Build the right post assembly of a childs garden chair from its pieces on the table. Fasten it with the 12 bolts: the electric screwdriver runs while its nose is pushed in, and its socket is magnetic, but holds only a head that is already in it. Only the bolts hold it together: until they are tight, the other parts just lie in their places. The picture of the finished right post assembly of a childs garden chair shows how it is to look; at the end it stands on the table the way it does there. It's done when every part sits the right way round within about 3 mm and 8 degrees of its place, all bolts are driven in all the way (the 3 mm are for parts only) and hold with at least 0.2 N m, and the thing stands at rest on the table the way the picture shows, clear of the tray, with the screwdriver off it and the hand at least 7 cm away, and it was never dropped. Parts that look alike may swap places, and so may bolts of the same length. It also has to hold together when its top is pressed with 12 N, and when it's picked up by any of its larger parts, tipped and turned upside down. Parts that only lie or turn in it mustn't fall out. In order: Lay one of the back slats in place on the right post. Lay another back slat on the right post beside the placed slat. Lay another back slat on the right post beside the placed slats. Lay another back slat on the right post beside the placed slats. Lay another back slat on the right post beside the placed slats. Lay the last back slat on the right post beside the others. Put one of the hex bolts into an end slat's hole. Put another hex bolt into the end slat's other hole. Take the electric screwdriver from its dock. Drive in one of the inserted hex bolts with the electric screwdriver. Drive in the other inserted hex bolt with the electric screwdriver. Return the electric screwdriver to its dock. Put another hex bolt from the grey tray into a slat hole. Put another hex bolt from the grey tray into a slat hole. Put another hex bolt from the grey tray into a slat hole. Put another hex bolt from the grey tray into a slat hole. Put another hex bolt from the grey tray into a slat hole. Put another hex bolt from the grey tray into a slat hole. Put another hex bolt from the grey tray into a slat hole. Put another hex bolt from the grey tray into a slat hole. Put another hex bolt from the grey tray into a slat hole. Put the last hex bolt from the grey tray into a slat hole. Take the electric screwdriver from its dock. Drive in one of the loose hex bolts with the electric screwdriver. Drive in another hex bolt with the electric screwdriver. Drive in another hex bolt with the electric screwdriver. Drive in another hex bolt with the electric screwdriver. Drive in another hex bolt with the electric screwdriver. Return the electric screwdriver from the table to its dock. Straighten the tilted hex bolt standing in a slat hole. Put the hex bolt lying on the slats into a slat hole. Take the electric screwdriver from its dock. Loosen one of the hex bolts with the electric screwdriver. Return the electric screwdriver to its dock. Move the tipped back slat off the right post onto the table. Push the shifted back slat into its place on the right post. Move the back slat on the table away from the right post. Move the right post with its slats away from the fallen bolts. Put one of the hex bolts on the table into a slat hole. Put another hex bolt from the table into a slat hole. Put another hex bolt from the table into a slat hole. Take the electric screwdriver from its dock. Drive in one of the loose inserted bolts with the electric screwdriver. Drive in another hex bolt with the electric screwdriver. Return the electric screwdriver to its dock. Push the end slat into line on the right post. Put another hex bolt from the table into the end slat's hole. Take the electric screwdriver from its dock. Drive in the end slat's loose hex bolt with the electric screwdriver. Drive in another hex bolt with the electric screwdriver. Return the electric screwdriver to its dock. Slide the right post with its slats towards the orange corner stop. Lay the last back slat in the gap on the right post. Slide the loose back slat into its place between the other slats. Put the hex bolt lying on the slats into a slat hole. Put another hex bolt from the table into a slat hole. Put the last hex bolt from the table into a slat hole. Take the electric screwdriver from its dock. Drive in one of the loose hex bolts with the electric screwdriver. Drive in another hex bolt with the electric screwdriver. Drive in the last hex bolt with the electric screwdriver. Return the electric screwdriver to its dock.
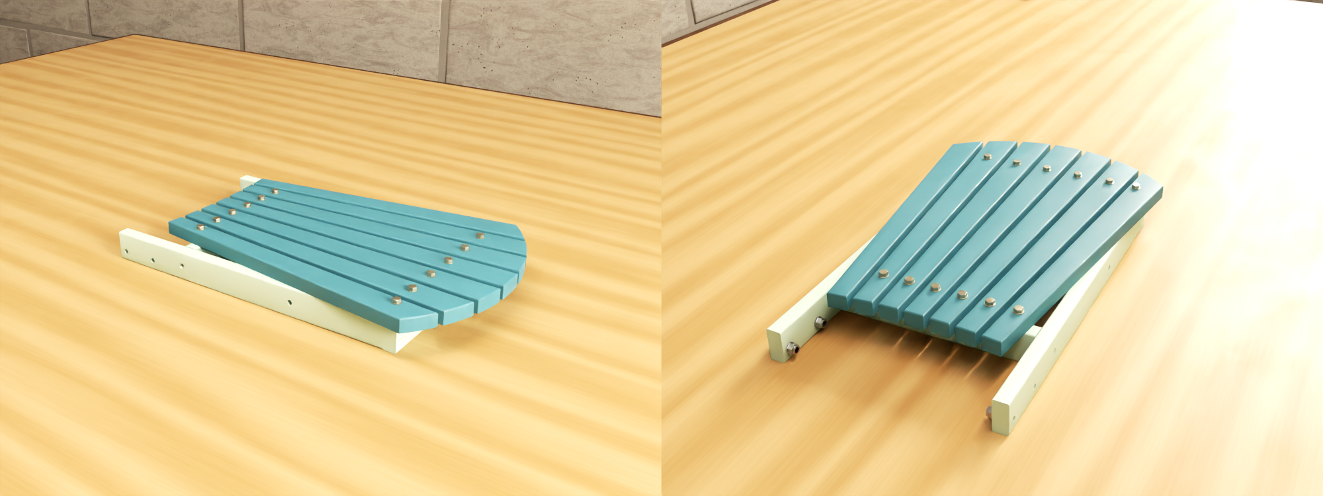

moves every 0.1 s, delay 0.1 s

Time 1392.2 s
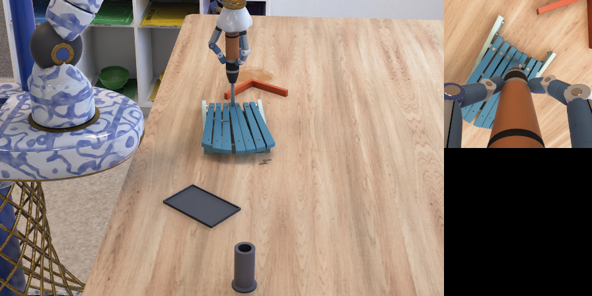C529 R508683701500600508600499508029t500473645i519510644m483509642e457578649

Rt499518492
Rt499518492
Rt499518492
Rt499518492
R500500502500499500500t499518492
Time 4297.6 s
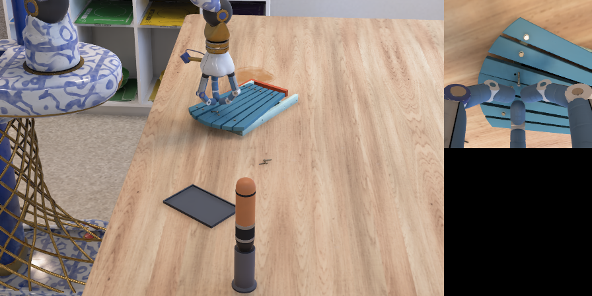C529 R497711693499600500579501561009t500488633i511506632m489506632e444590677

hold
R500500500
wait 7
R500500500
R500505500
R500510500
R500512500
R500511500
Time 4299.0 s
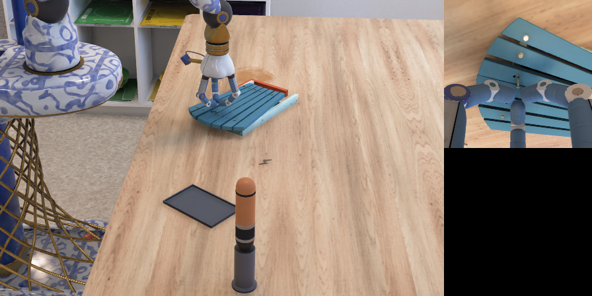C529 R497714693499600500579501561009t500488633i511506632m489506632e445592677

R500509500
R500507500
R500504500
hold
hold
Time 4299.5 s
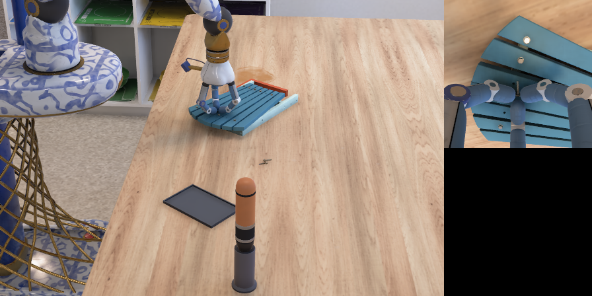C529 R497718693499600500579501561009t500488633i511506632m489506632e447593677

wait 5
R500501500
hold
R500501500
hold
hold
R500501500
hold
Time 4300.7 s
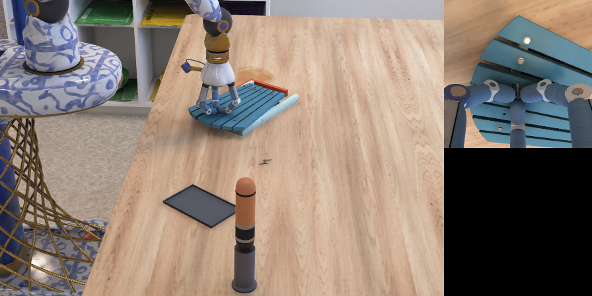C529 R497718693499600500579501561009t500488633i511506632m489506632e447594677

R500501500
hold
R500501500
hold
R500500500
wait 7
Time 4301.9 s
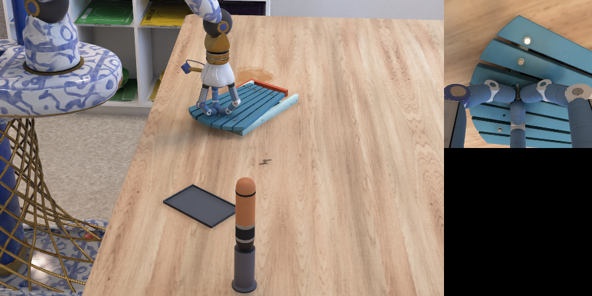C529 R498719693499600500579501561009t500487632i511506632m489506632e448594677

hold
hold
hold
hold
Rt500499500
hold
hold
hold
hold
hold
Rt500501500
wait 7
R500500500500500499500
Rt500501500i499500500m501499500
Rt500505500i496498500m504498500
hold
Rt500504500i496498500m504498500
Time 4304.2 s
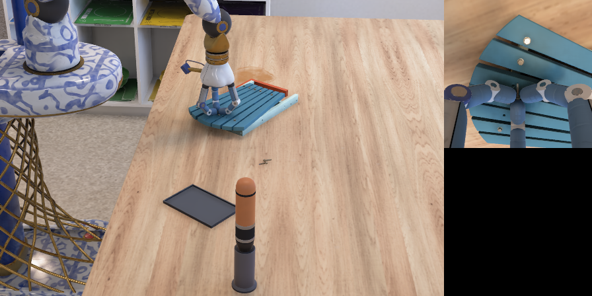C529 R498719693500600500579500561004t500491632i509505632m491505632e447594677

Rt500499500i499500500m501500500
R500501500t500501499i497499498m503498498
R500501500500499500500t500503497i496498496m504497496
Rt500503498i496498497
Rt500503498m504498497
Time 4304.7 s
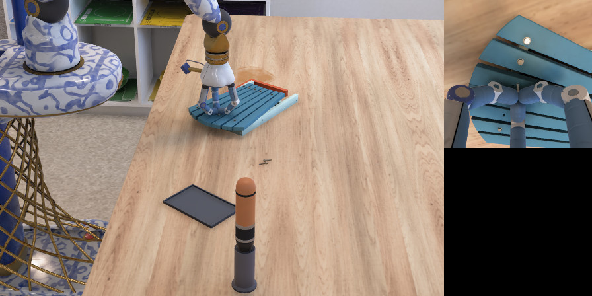C529 R498719693500600500578500562001t500492632i508504632m493504632e447594677

Rt500504498i495497497m505498497
Ri495497496m506497496
Ri494496496
Rt500505497i493496495m507496495
hold
hold
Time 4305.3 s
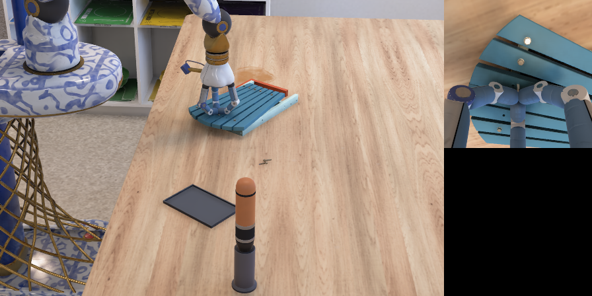C529 R498719693500600500578500562000t500492632i507504632m493504632e447594677

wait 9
Rm506496496
hold
hold
hold
hold
hold
Ri494496495
hold
hold
hold
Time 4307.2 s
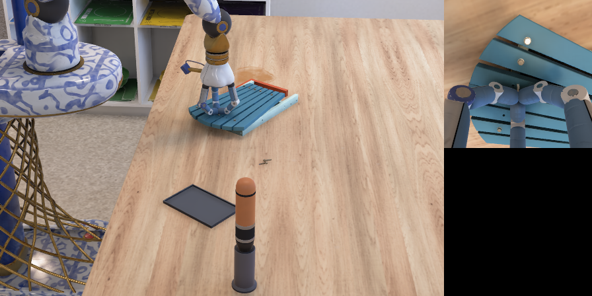C529 R498719693500600500578500562000t500492632i508504632m493504632e447594677

Rm506497496
hold
hold
hold
hold
Rt500505496
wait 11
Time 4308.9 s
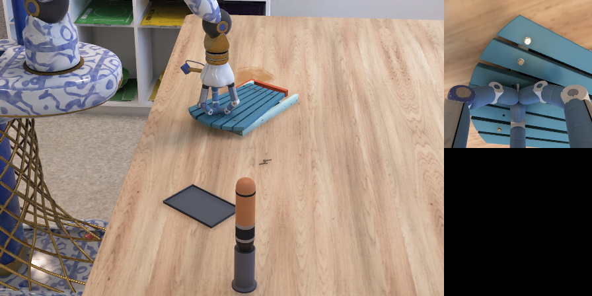C529 R498719693500600500578500562000t500492632i508504632m493504632e447594677

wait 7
R500498500m505497497
R500492500i495496496
R501484499t500504497i496497497m504498498
R503476499
R507476500500503500500
R514482501500510500500
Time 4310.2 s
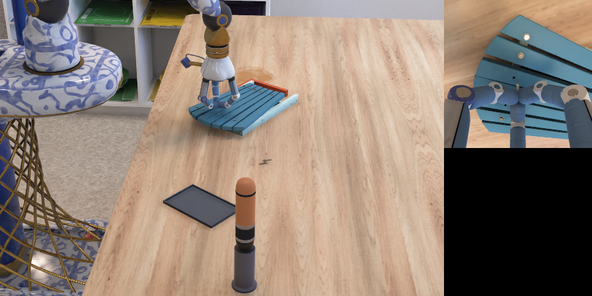C529 R498713693500600500578500562000t500492632i508504632m493504632e444591677

R519490502499517501500
R517495501498525501500
R514498501498530501500
R512498501497532501500
R512499501497532500500
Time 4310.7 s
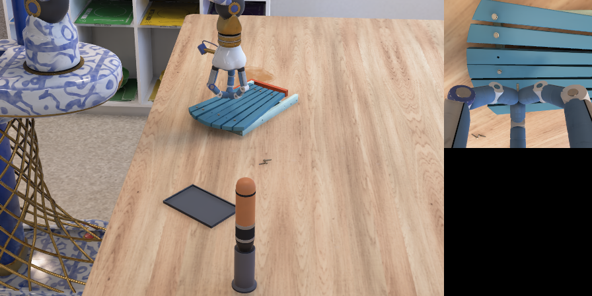C529 R506707694498600498595502532000t500492632i508504632m493504632e447590682

R512499501497532500500
R512499500497532500500
R512500500496532499500
R512500501496532499500e509506512
R512500501496532499500
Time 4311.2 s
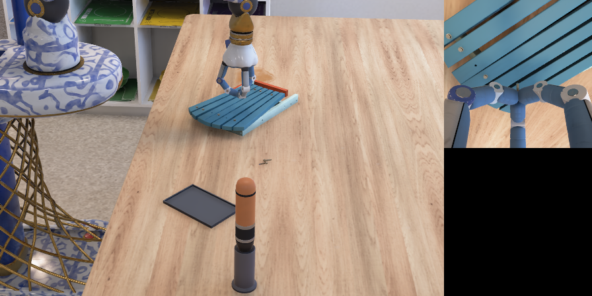C529 R512707694496600493595502468000t500492632i508504632m493504632e453593692

R512501500496532499500m503499499
R512501502495532498500
R512502501495531498500
R512503501495531498500
R513506500496526498500
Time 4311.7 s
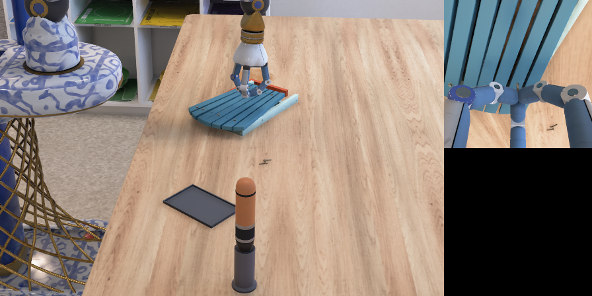C529 R519708695493599489562496422000t500492632i508504632m493504632e458598700

R515509501498514498500
R514512500
R511514500m503498499
R506512500
Ri495498497
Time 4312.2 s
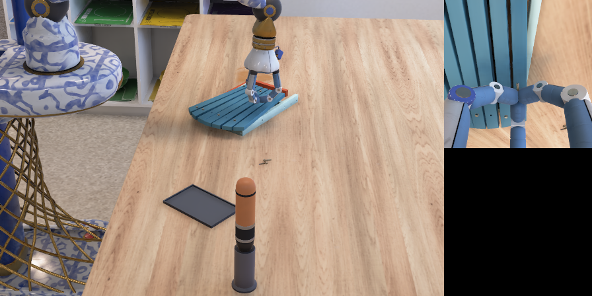C529 R525713696492599488547493412000t500492632i508503632m493504632e463606702

R500502500500500500500
hold
R500500500
hold
hold
hold
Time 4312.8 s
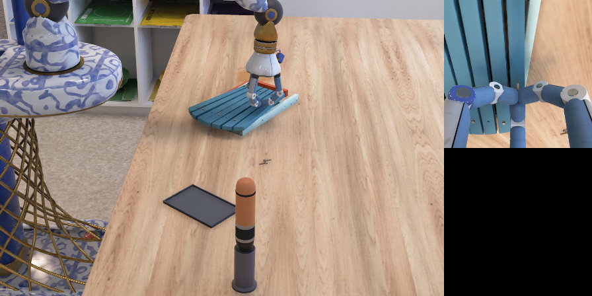C529 R525714696492599488547493412000t500492632i508504632m493504632e463606702

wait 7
R498502502500501500500
R495506504500502500500
R495507505
R496505504
R498503503
R499502501t500504496
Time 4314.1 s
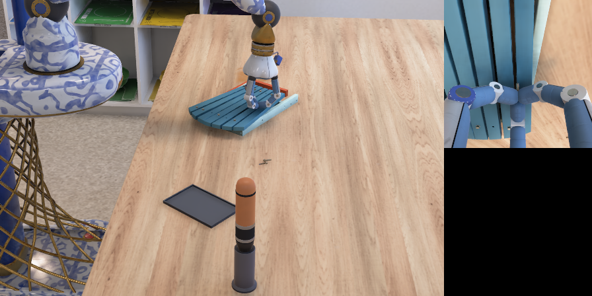C529 R523717697492599488545493411000t500492632i508504632m493504632e463606703

hold
Rt500504497i496499498m502499499
R500500500t500502499i498499499m501499500
Rt500499500i501500500m499500500
Rm499501500
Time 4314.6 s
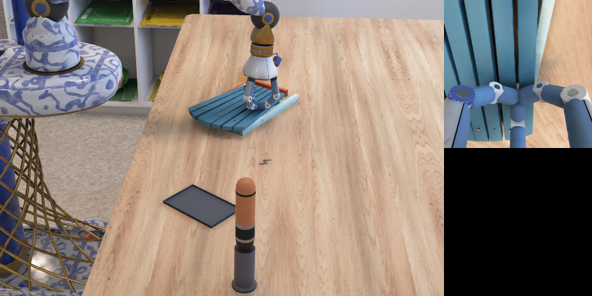C529 R523718697492599488545493411000t500492633i508504632m493504632e463607703

Rt500498500i502501500m498501500
Rt500497500i502502500m498502500
Rt500495500i504503500m496502500
Ri503502500m497502500
hold
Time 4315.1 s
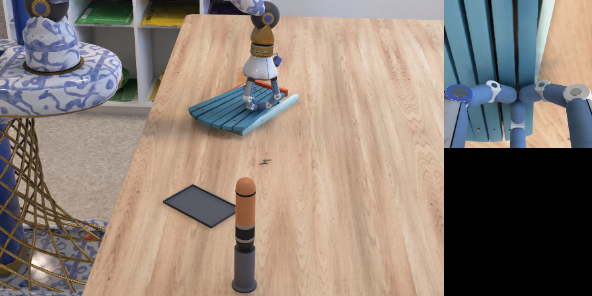C529 R523718697492599488545493411009t500487633i511506632m489506632e463607703

Ri501501500
hold
R500500500505500496500
R500500500511500492500
R500499500510500493500
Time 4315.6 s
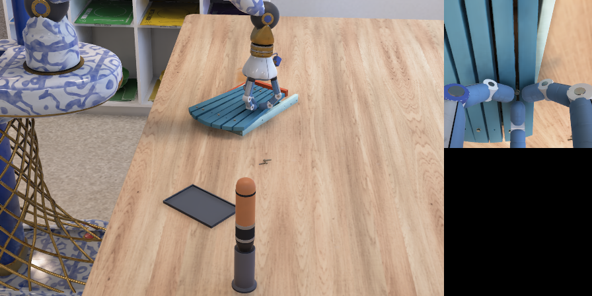C529 R523718698495600493545496411012t500486633i512507632m488507633e461604699

R500499500505500496500
hold
hold
hold
hold
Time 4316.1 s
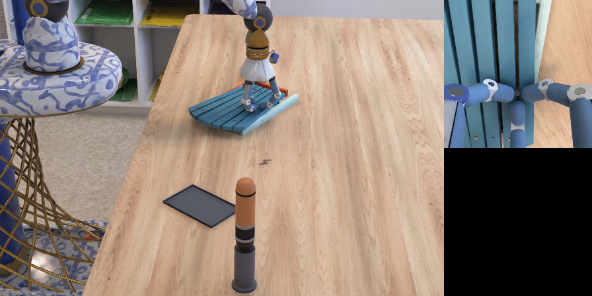C529 R523718698500600500545500411012t500486633i513507632m488507633e460603696

hold
R500501500
hold
R500501500
R500501500
hold
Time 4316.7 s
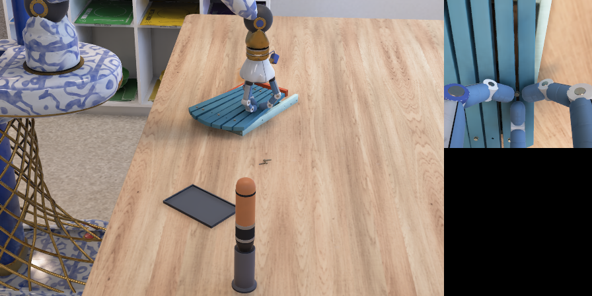C529 R523718698500600500545500411012t500486633i513507632m488507633e461604696

R500501500
hold
R500501500
hold
R500501500
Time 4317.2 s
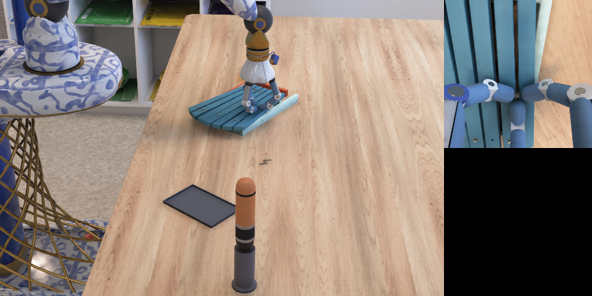C529 R524719698500600500545500411012t500486632i512507632m488507632e461604696

hold
R500500500
hold
hold
Rt500499500
hold
hold
Rt500499501
hold
hold
Rt500500501
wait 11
Rt500499500
hold
hold
hold
hold
hold
hold
R499500499501500500500
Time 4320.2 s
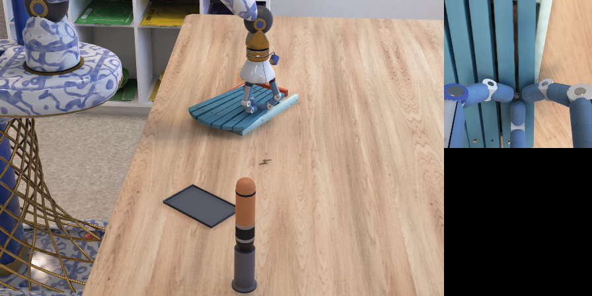C529 R524719698500600500545500411012t500486632i512507632m488507632e461604696

R499499499501500501500
R499499499501507501500
R500500500500519500500t500501500
R500500500500529500500
R500499500500533500500
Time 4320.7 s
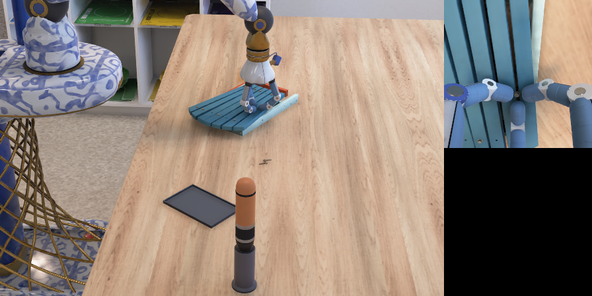C529 R523719698500600501529501404012t500486633i512507632m488507632e461604698

hold
R499500500500489500500
R499500500500464500500
R500500500500454500500
R500500500500453500500
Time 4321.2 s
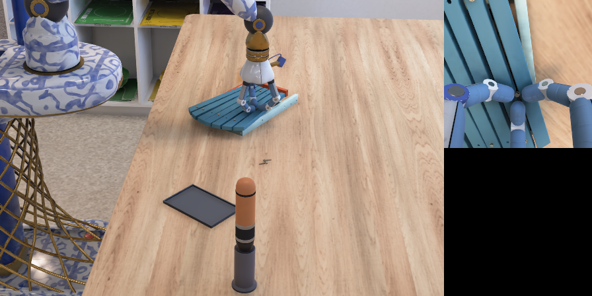C529 R523719698499600501529501404012t500486632i512507632m488507632e461604697

R500500500500453500500
R500500499500471500500
R500500500500508500500
R500499500500533500500e501499506
R500499501500532500500
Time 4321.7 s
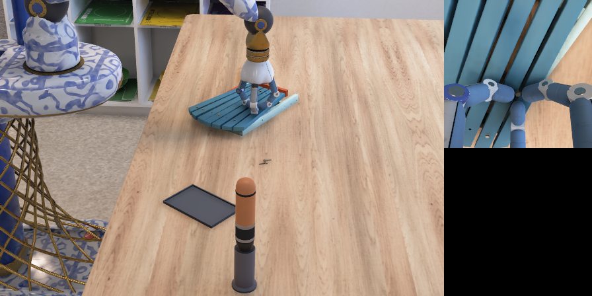C529 R523719698499600501567501426012t500486632i512507632m488507632e461604694

R500499500500520500500
R500500500500509500500
hold
hold
Rt500502500i498499500m502499500
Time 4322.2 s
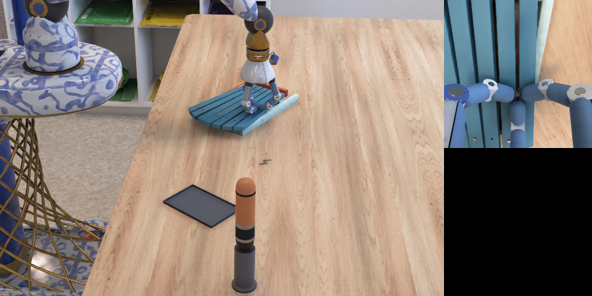C529 R523719698499600501546501411012t500486632i512507632m488507632e461604695

Rt500505500i496498500m504498500
hold
Rt500505500i496498500m504498500
Rt500505500i496498500m504498500
Rt500499500i496498500m504497500
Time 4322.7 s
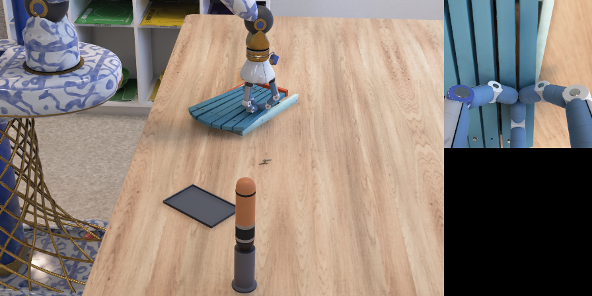C529 R523718698499600501546501411002t500491633i508505632m492505633e461604695

Rt500501499i499499499m501499499
Rt500503497i496498496m503498496
hold
Rt500505498i495498497m505498497
Rt500505497i495497496m506497496
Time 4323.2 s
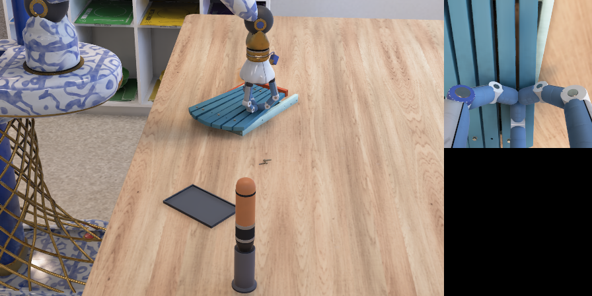C529 R523719698499600501546501411000t500492632i507504632m493504632e461604695

R500498500i494496496m506496495
R500495500t500505496i494496495m507495494
R500491500
R500489500
R500488500
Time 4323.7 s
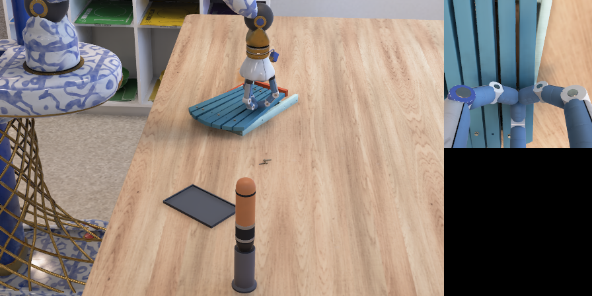C529 R523715698499600501546501411000t500492632i507504632m493504632e460602695

R500488500
R496488498
R491489495500501500500
R483492490
R476497486500502500500
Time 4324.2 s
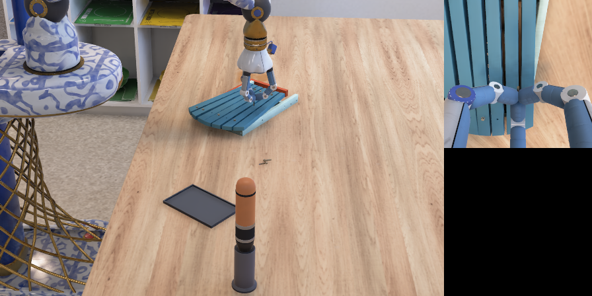C529 R520710695500600501545501411000t500492632i507504632m493504632e456597694

R473499484500502501500
R472500483500502501500
R474500485500502500500i493496495
R477500486500502500500
R481500488t500505497
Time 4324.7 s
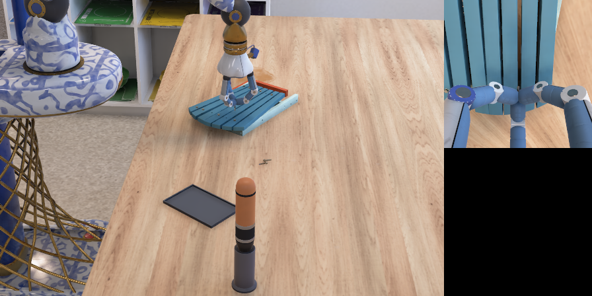C529 R508710688500600501542501409000t500492632i507504632m493504632e450591691

R485501491500501501500
R489504494
R494506497
R498505498
hold
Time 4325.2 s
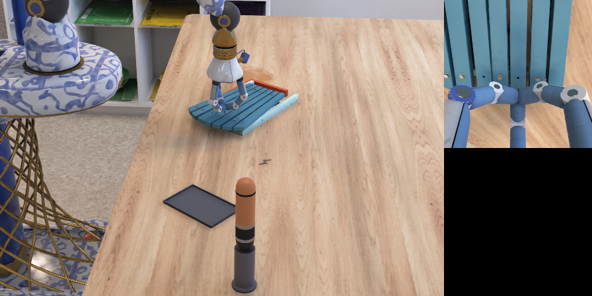C529 R502712684499600501541501409000t500492633i507504632m493504632e448589689

hold
Rm507495494
hold
hold
hold
